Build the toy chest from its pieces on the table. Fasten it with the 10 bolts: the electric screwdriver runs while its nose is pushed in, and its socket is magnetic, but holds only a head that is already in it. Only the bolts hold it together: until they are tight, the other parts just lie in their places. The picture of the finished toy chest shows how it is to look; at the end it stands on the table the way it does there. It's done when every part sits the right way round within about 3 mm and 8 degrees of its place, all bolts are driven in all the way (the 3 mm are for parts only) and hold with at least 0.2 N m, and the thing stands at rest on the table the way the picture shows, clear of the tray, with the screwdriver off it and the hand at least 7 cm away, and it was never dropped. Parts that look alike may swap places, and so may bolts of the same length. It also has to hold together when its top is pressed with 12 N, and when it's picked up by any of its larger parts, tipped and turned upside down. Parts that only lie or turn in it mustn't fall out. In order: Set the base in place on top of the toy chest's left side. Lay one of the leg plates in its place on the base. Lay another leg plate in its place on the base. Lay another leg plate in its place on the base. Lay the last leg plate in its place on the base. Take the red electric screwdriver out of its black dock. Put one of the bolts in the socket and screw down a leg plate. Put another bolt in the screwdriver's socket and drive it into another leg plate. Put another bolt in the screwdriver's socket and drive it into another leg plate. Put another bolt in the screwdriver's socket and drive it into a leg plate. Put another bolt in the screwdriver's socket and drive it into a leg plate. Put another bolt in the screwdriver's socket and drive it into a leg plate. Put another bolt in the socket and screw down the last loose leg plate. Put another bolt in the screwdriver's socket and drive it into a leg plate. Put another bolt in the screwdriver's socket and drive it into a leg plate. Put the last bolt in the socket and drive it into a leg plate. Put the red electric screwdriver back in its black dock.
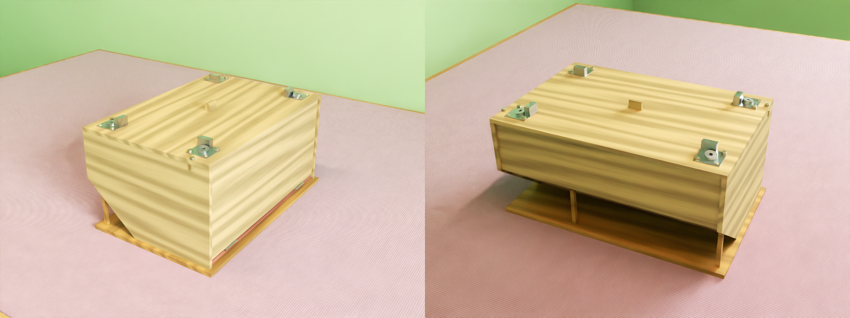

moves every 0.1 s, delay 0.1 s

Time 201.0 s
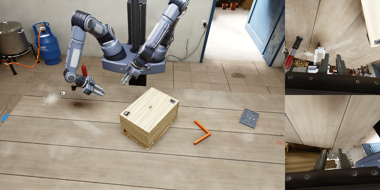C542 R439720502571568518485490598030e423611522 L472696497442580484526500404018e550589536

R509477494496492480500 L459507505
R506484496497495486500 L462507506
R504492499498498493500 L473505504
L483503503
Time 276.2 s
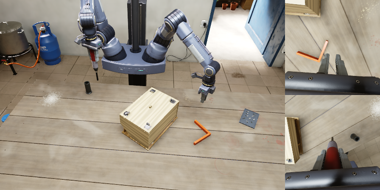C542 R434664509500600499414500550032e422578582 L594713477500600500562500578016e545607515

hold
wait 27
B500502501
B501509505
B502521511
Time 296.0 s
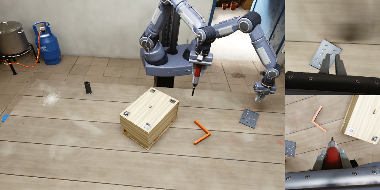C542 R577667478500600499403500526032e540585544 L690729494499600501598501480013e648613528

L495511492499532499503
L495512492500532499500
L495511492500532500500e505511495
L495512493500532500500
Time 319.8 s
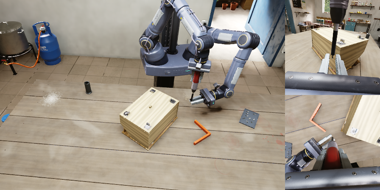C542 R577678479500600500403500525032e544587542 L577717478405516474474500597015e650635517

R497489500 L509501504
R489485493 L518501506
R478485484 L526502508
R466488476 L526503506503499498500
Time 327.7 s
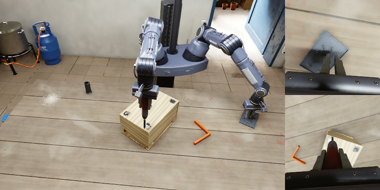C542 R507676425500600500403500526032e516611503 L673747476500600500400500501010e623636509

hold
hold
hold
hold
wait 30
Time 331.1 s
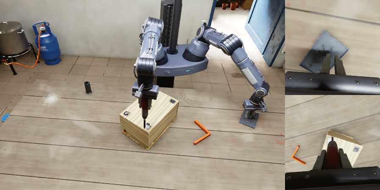C542 R507676425500600500403500526032e516611503 L673747476500600500400500501010e623636509

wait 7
R501498501 L500500501
R502499501 L501505501
R503500501 L501510501
R502501501 L501514500499501501500
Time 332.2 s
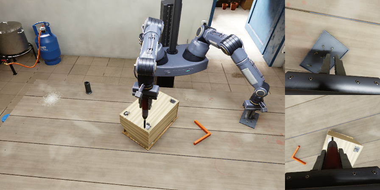C542 R507676425500600500403500526032e517611503 L673748476501600500400501501010e624637508

L501515500
R500500502 L502512501
R500500502 L501507500
R500501502 L500504501
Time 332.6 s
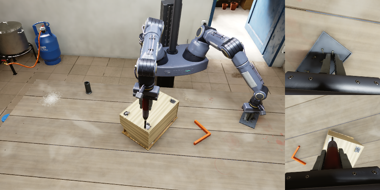C542 R508677425500600500403500526032e517611503 L674754475500600500400500502010e626641508

R500501501 L500504501
R500500500
hold
hold
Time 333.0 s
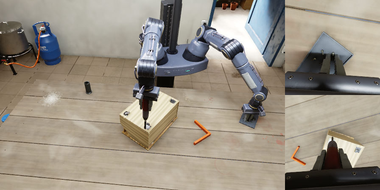C542 R508678425500600500403500526032e517611502 L674755475500600499400500502010e627643507

R501499502
R501498503
R500498504
R499498503500500499500
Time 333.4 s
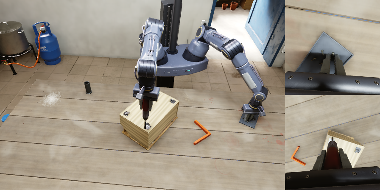C542 R508678425500600500403499526032e517611502 L674755475500600499400500502010e627643507

R498498502
R498499501
R499499500
R500499500
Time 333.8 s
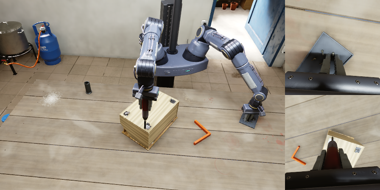C542 R507678425501600500403501526032e516611503 L674755475500600499400500502010e627643507

R501499500
R501499501
R501499502
hold
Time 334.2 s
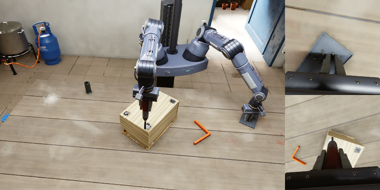C542 R507678425500600501403500526032e517612502 L674755475500600499400500502010e627643507

hold
R500498502
hold
hold
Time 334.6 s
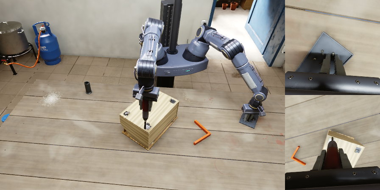C542 R507678425500600501403500526032e517611502 L674755475500600499400500502010e627643507

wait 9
L500500501500500500490
R501500502
R500502502 L499499501
R500503502
R500503502
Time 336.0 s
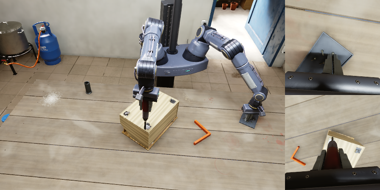C542 R507679425500600500403500526032e517611502 L674755475500600500400500502002e626643507

R500503502
R500503502 L500498501
R500503502 L500492500
R500503502 L497485501500501501500
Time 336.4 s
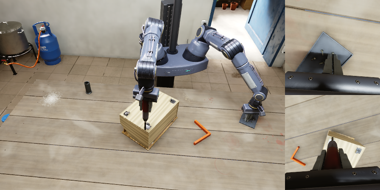C542 R508680425500600500403500526032e517611502 L674755475500600500400500502002e626642507

L490479501499504504500e496484504
R500503502 L479477501497508508500
L463479501495513514500
L451482502492517518500
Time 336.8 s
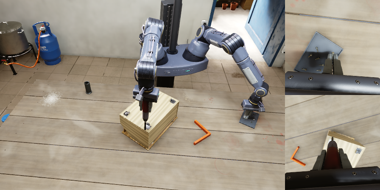C542 R508680425500600500403500526032e517611502 L667747475492600497401492510002e625635509

R500503501 L444483502490520521500
L444483503488520521500
L444483503487520521500e519486512
R500503502 L445483503485518520500
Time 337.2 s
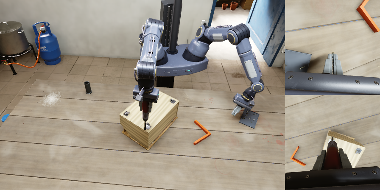C542 R508680425500600500403500526032e517612502 L645740476462592489414469540002e632624515

L443483503484518520500
R500503502 L444482503482517520500
L446482503481515519500
L447481503480514519500e516506503
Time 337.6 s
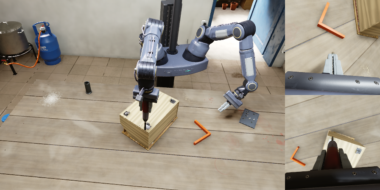C542 R508681425500600500403500526032e517612502 L621733477435574482437462568002e640621520

R500504502 L445480503478513519500
L446481503478512518500
L446480503477510518500
L448480504477509517500
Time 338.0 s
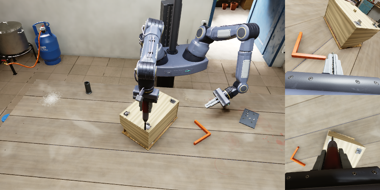C542 R508681425500600500403500526032e517612502 L598725477415547477461473588002e646624521

L451481504477507516500
R500504502 L459484503480505514500
L471488502485503510500
L483493502491501506500
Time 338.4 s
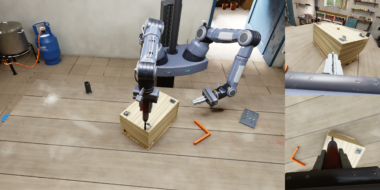C542 R508681425500600500403500526032e517612502 L579718478405520475473495596002e651632519

L492497501496500503500e498506497
R500504502 L498499501
L500499501
hold
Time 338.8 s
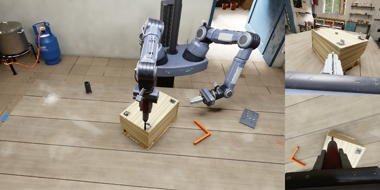C542 R508681425500600500403500526032e517612502 L576717478405515474474499596002e651635518

hold
R500504502
hold
hold
